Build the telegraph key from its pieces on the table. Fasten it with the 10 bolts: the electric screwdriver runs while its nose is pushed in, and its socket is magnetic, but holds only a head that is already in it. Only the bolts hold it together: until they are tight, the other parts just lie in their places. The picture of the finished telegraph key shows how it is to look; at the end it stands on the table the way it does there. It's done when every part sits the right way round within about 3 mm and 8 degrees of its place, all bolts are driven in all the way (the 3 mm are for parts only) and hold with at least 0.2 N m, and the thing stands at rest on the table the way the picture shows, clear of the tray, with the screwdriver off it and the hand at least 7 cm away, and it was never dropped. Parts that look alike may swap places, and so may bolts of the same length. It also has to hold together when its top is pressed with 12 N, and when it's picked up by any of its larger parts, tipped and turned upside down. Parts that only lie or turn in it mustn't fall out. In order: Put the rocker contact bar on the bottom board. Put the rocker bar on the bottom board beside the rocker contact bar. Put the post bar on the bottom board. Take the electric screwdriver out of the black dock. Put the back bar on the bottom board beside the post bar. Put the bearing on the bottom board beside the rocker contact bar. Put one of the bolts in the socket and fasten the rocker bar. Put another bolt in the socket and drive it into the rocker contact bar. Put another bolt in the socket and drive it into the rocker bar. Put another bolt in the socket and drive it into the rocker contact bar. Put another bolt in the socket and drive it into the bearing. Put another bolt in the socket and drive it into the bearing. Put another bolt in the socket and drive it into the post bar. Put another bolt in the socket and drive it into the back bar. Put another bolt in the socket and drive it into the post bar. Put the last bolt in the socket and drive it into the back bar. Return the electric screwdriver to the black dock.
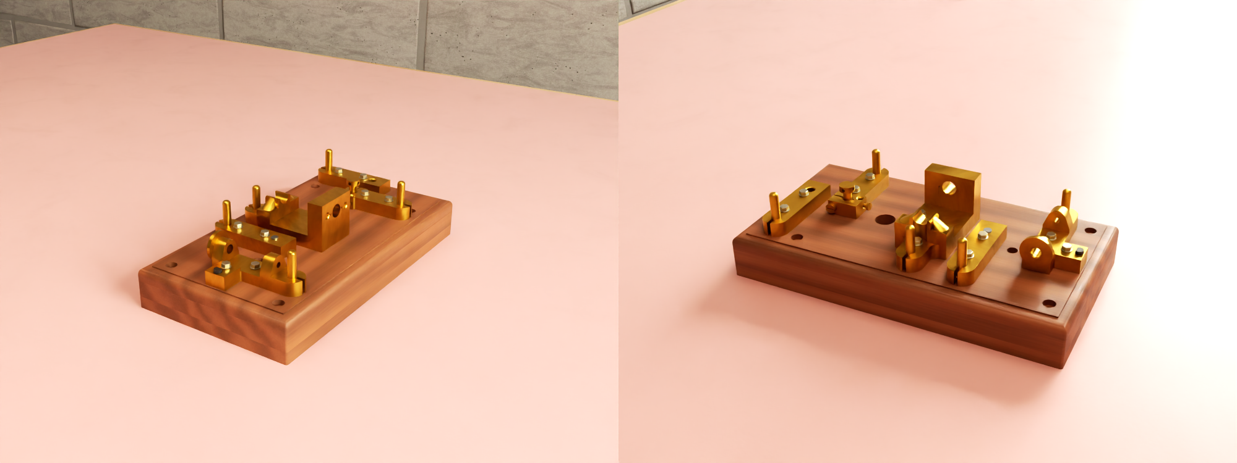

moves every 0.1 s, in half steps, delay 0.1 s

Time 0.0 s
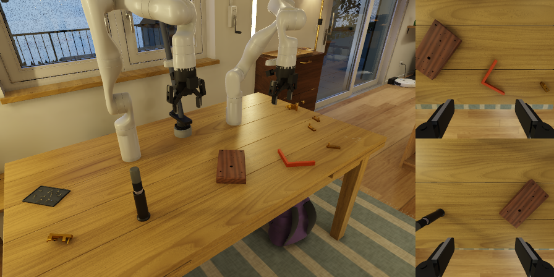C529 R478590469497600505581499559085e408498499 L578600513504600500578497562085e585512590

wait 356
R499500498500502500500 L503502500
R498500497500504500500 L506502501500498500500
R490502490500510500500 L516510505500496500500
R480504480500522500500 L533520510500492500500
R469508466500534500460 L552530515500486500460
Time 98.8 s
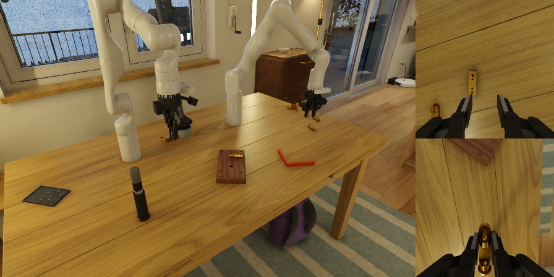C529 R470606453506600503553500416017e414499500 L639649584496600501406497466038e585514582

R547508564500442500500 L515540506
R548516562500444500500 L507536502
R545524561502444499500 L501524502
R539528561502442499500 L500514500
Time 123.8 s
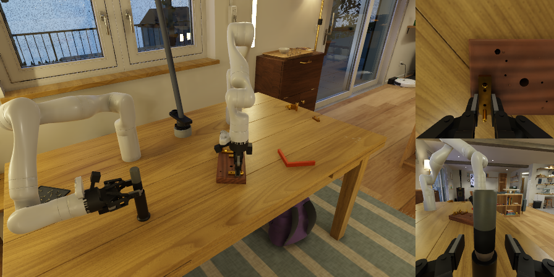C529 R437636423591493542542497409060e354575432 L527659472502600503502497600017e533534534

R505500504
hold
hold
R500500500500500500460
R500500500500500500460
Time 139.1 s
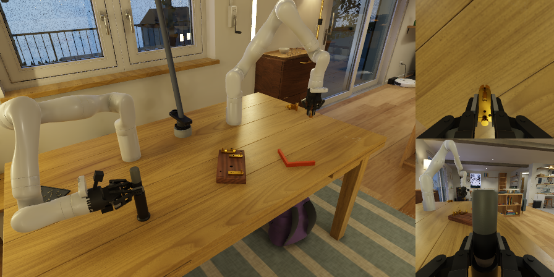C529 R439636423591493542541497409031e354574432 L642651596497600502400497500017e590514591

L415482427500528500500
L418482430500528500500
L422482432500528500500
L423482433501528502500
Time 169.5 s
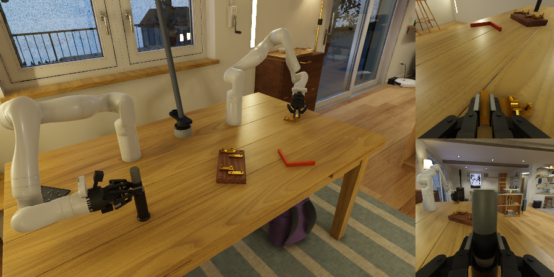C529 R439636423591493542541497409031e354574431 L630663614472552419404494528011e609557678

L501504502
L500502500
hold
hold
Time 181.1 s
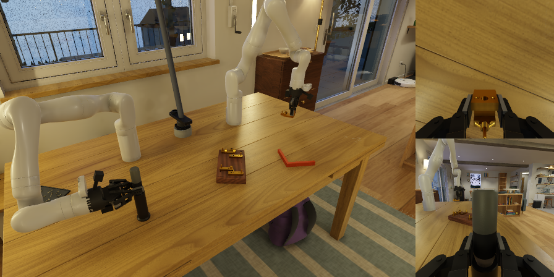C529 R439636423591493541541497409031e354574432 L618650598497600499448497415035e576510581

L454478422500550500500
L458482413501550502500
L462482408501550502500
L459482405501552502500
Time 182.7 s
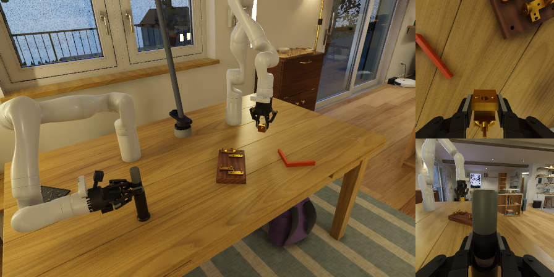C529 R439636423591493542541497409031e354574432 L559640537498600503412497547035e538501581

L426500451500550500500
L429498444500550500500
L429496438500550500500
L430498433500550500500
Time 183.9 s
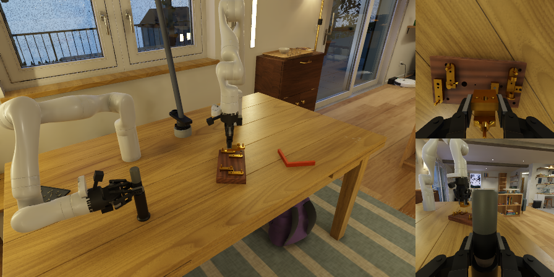C529 R439636423591493542541497409031e354574432 L519642500502600504498497600035e526513559

L494534495
L498536501498502501500
L501534502
L501528502
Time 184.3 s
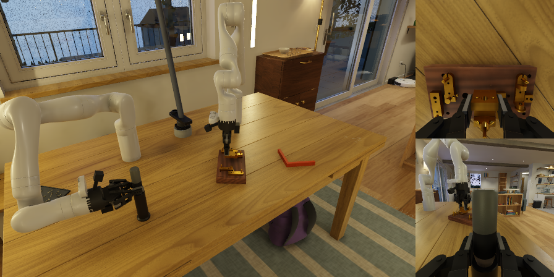C529 R439636423591493542541497409031e354574432 L517650498502600503502497600035e525517554

L500520500
L502510499
hold
hold
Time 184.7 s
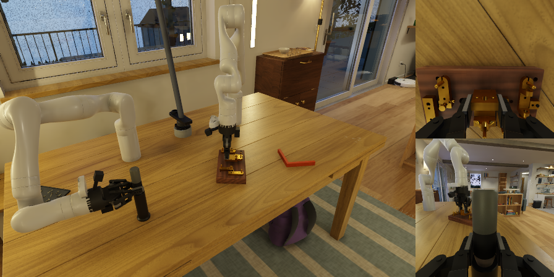C529 R439636423591493542541497409031e354574432 L517654498501600503502497600035e525519551

hold
L500498500500500497500
hold
hold
hold
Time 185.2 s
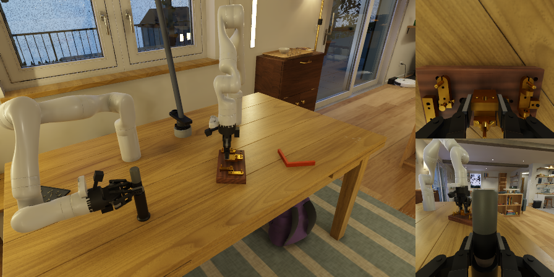C529 R439636423591493542541497409031e354574432 L517654498502600503502497600035e524519551

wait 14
L499500498
L500502497
L500506497
L502506499
L502504499
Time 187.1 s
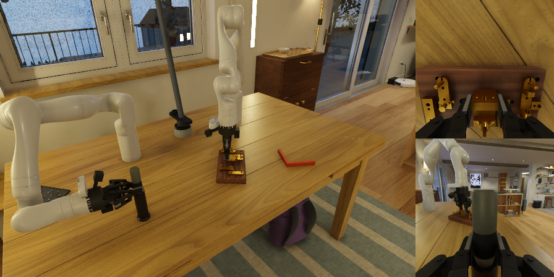C529 R439636423591493542541497409031e354574432 L517655498502600503502497600035e524519550

L500502500
L500502500
L500502500
L500502500
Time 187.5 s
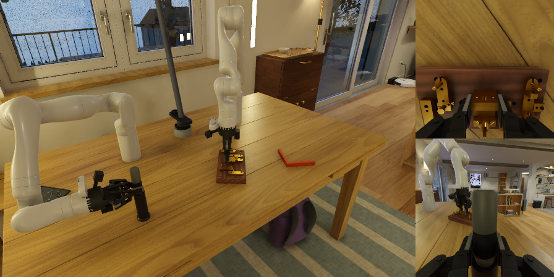C529 R439636423591493542541497409031e354574432 L518656498502600503502497600035e524520550

L500504500
hold
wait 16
L500504500500500500514
R500496500 L500504500500500500509
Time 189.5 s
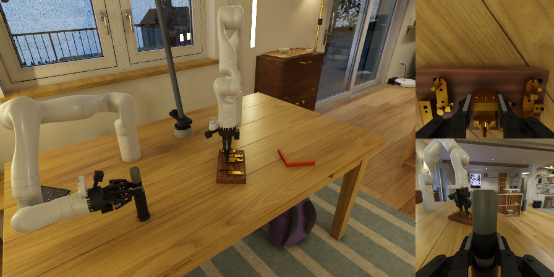C529 R439636423591493542541497409031e354574432 L517657498502600503502497600035e524520550

R500490500
R500482500 L500498500
R500474500 L502486499
R500464500 L500470497
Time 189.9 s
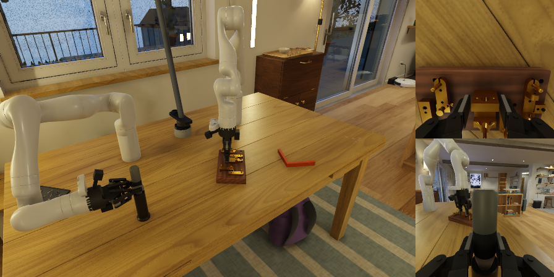C529 R439634423591493542541497409031e354572432 L517657498502600503502497600044e524520549

R500452497 L499454498
R500438500 L496438501
R501430502 L496426501e499470541
R501424502 L496420501
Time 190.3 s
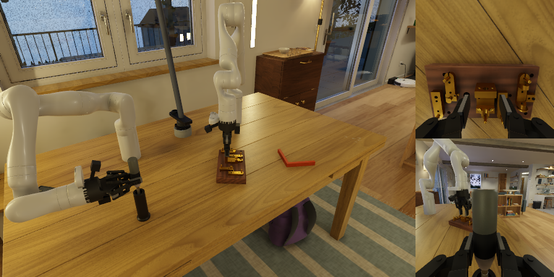C529 R439624423591493542541497409031e354565435 L517648498502600503502497600044e525516555

R501422502 L492418503500502500500
R501422504 L482414506500506500500
R504428512 L472410509500510500512
R508438524502498499500e512448526 L470410513502512499500
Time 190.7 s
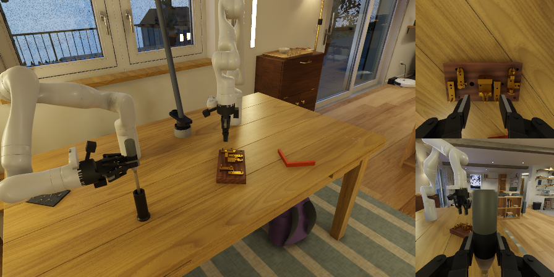C529 R439608424591494542541497409031e355552441 L515630498502600502504498600044e526510564

R519454541502496499500 L467408513502514499500
R531474559500494500500 L461408512503516500500
R542488577500494500500 L459404509503516500500
R546496586500494500500 L460402511502516499500
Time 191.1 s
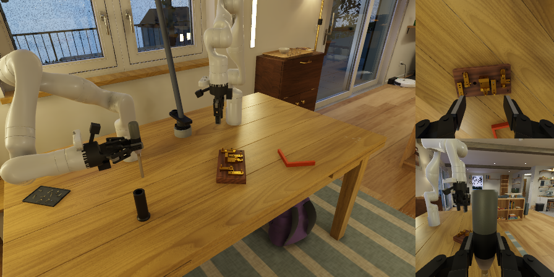C529 R443598432590493544544497410031e358542446 L508609501502600502514498599056e526505573

R548500592500494500500 L459404512500516500500e486494518
R550502593500492500500 L460408513500516500500
R550506593500492500500 L459418509503514500500
R548510594500492500500 L457432503503512500500
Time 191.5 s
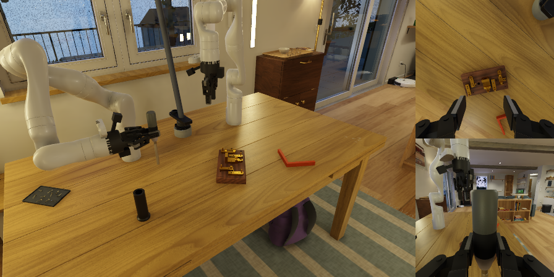C529 R454598451588493548548497412031e362535449 L500589504503600501525498597056e524503578

R547514593498492501500 L457454493502508499500
R547516593498492501500 L458476485502506499500
R547516590500494500500e533498487 L458496479
R546514588500494500500 L459506473
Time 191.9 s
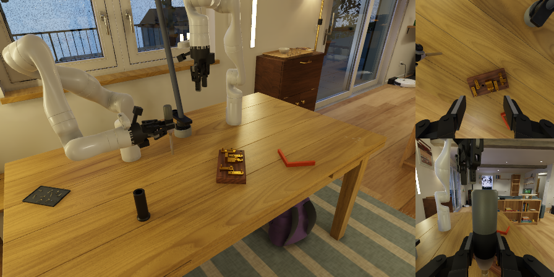C529 R464601471585493553553497415031e366534449 L491577503503600502532498595056e521505574

R540514578500494500500 L457508470
R531514562500494500500 L455508469
R520512542 L458508469
R510506525500498503500 L461508472
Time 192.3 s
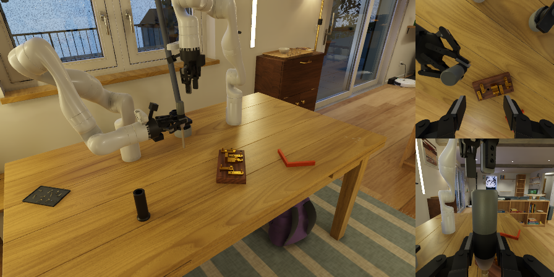C529 R473604488582492556556497417031e373536444 L482578497503600502532497595056e515511566

R503502510 L465506474
R501500502 L474506480
L482504486
L488502491
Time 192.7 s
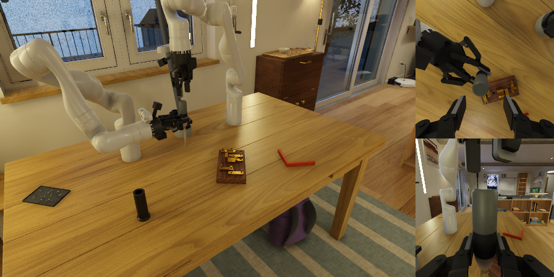C529 R474605491582494557557497418031e374536444 L475579492503600502532497595056e510517558

R500500500
L499500498
hold
hold
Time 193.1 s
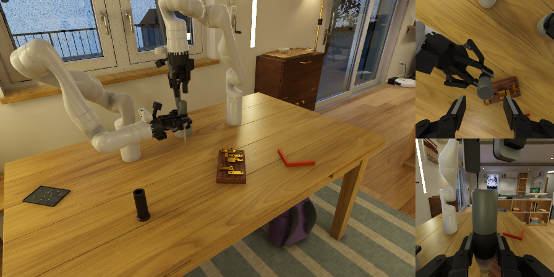C529 R474605491582493557557497418031e374536444 L473579491503600502532497595056e508518557

hold
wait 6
L500504500
L500510500
L500520500
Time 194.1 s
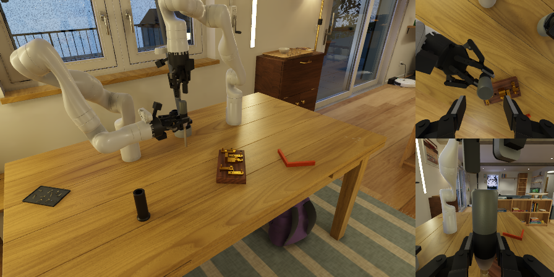C529 R474605491582493557557497418031e374536444 L473580491503600502532497595056e508518557

L500530500
L500538500
L502544499
L502544499
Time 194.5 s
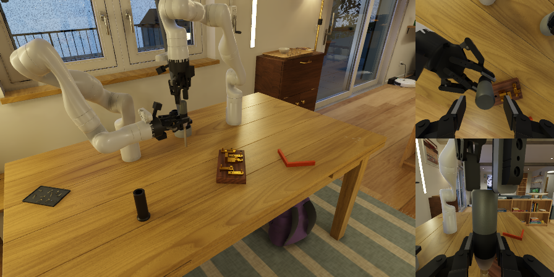C529 R474605491582493557557497418031e374536444 L473587491503600502532497595056e509517558

L500544500
L498534501
L500522500
L500510500
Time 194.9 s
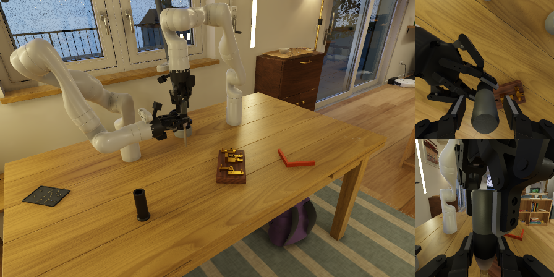C529 R474605491582493557557497418031e374536444 L473595491503600502532497595056e510517558

hold
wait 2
L500500500500500500460
L500500500500500500460
L500500500500500500460
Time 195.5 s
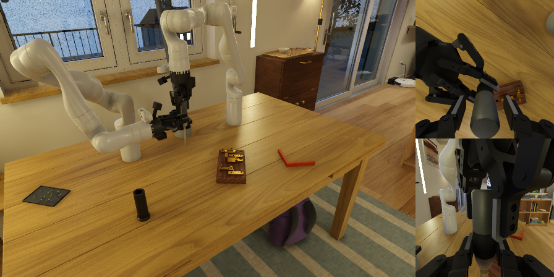C529 R474605491582493557557497418031e374536444 L473596491503600502532497595056e510516559

L499500498500500500460
L499500498500500500468
hold
hold
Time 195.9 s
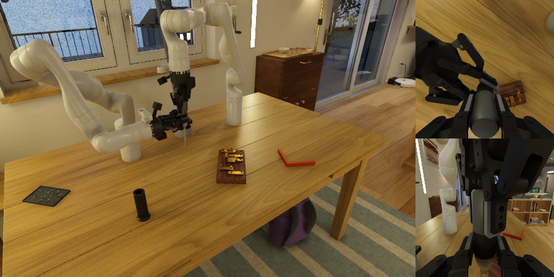C529 R474605491582493557557497418031e374536444 L473596491503600502532497595031e510517559

L500500500
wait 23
R500500500500500500526
hold
hold
hold
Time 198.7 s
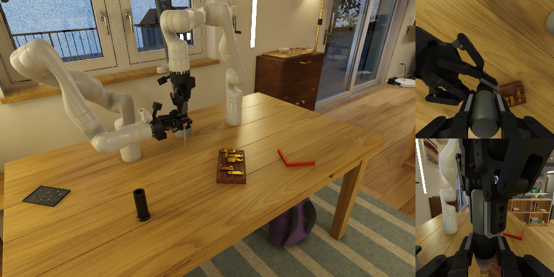C529 R474605491582493557557497418038e374536443 L473596491503600502532497595031e510517559

hold
hold
hold
R499500498
R495498496
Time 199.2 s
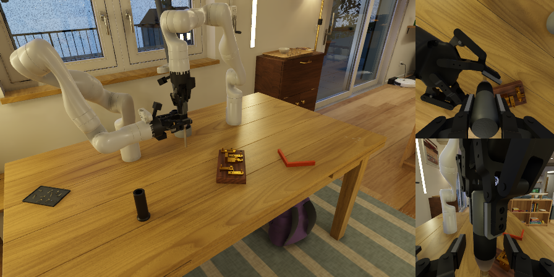C529 R474605491582493557557497418057e374536443 L473596491503600502532497595031e510517559

R486498488
R475498481 L500498500500498500500
R466498476 L498496501500492500500
R459498473 L498490501500482500500
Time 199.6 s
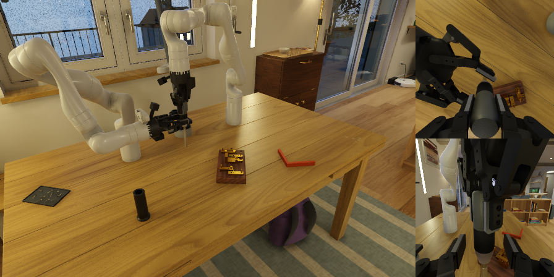C529 R471604489582494557557497418057e372535445 L473596491503600502532497595031e510517559

R454498470 L500484500500470500500
R447498470498500501500 L502478499500460500500e486498508
R440504471495498506500 L500476500500452500500
R431514473491498512460 L498472501500448500500
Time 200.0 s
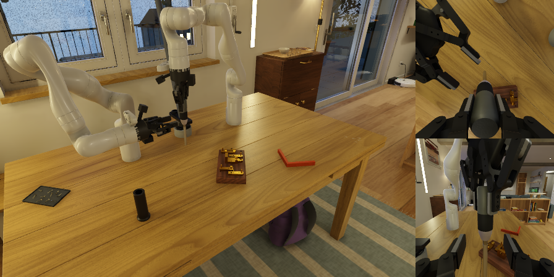C529 R461604483582494556556497417057e366534449 L473593491502600503511497599031e508517559

R420520479486498518460 L500472500500446500500
R411526480483500523460 L498472501500446500500
R408530480482500526500 L498474501500446500500
R406534477482498526500 L497474502500446500500
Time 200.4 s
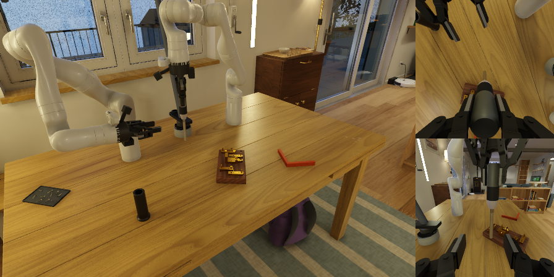C529 R444608478582510556557497418057e362525460 L472587491501600503471497596031e506517560

R404532478481498528500 L498474501499448498500
R403532479482498529469 L498476501500452500500
R402532478482498529500 L500480500500460500500
R399532477482498529500 L500484497500470500500
